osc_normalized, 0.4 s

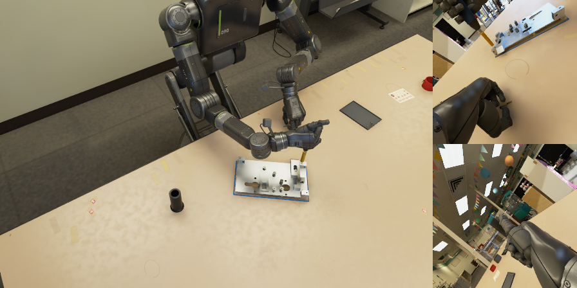R 589 11 218, -23 97 12, 97 21 16, 0, tips 67 94 79, 21 34 70, 5 29 66, -11 26 61, -27 39 74. L 414 63 -4, 0 0 -100, -96 26 0, 5, tips 17 -32 106, 18 -61 108, 6 -43 74, -10 -40 66, -21 -39 59. Base. Camera 1072 -720 1057, -54 35 -77, 54 84 0

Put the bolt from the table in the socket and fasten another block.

[0.002, 0.000, -0.001, 0.000, 0.000, 0.000, 1.00, 0.000, 0.000, 0.000, 0.000, 0.000, 0.000, 0.000, 0.000, 0.000, 0.000, 0.000, 0.000, 0.000, 0.000, 0.000, 0.002, 0.001, 0.001, 0.000, 0.000, 0.000, 1.00, 0.000, -0.031, -0.001, 0.001, 0.029, -0.006, 0.000, 0.000, 0.000, 0.000, 0.000, 0.000, 0.000, 0.000, 0.000, 0.000, 0.000, 0.000]
